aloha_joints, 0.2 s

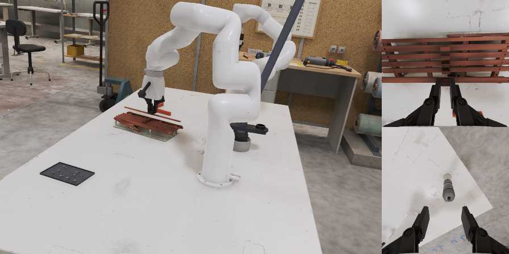R joints 29 -73 -55 110 -59 115 11, 132 -737 312, 0 1 -100, -65 -76 -1, 60. L joints 62 18 -17 116 7 48 116, 414 -42 107, -1 1 -100, 96 -27 -1, 17. Camera -16 1429 593, 15 -93 -35, -97 -20 10
[1.091, 0.315, -0.298, 2.021, 0.126, 0.832, 2.021, 0.19, 0.500, -1.282, -0.961, 1.915, -1.038, 2.006, 0.195, 0.67]

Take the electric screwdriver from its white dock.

[1.098, 0.350, -0.291, 2.026, 0.141, 0.781, 2.050, 0.10, 0.483, -1.301, -0.968, 1.936, -1.059, 1.996, 0.169, 0.67]
